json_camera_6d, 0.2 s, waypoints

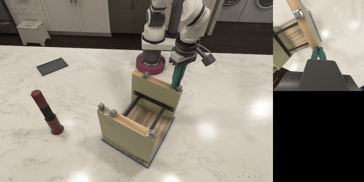R 143 -26 604, -3 69 72, 85 -36 39, 6. Camera 610, 4 -69 -72
{"arm": {"position": [0.143, -0.026, 0.604], "rotation": [-0.525, -0.625, 0.578, 0.851, -0.358, 0.385], "gripper": 0.006}}

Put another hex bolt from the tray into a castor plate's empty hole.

{"arm": {"position": [0.143, -0.025, 0.604], "rotation": [-0.525, -0.626, 0.577, 0.851, -0.358, 0.385], "gripper": 0.021}}
